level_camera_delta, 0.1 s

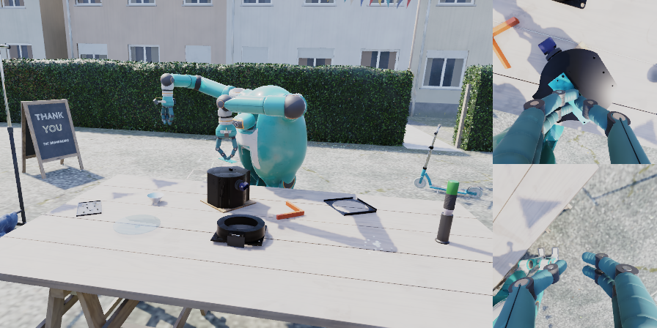R -438 289 1953, 0 100 0, -61 0 79, 22, tips 0 -21 146, 12 18 146, -12 19 147. L -74 364 1472, 5 100 3, -100 5 -2, 0, tips 0 8 145, 12 -3 144, -12 -9 146. Base. Camera 587, 1 26 97, 100 -3 0

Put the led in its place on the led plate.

R500500500500500500499t500500500i500500500m500500500 L500500500500500500500t500494498i500502499m500512494 B500500500
